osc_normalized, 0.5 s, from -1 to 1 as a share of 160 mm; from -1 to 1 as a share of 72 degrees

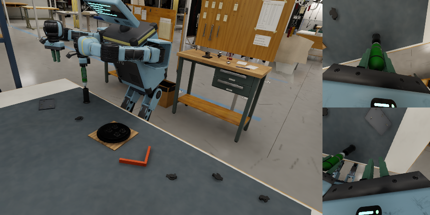R 448 -292 1046, -1 1 -100, 49 -87 -1, 16. L 358 -127 972, -1 0 -100, -50 -86 0, 33. Base. Camera 1107 1060 1466, -73 -50 -47, -61 79 10

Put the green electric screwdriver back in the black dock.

[0.000, 0.000, 0.000, 0.000, 0.000, 0.000, 0.71, -0.006, -0.004, -0.159, 0.000, 0.000, 0.000, 1.00, 0.000, 0.000, 0.000]
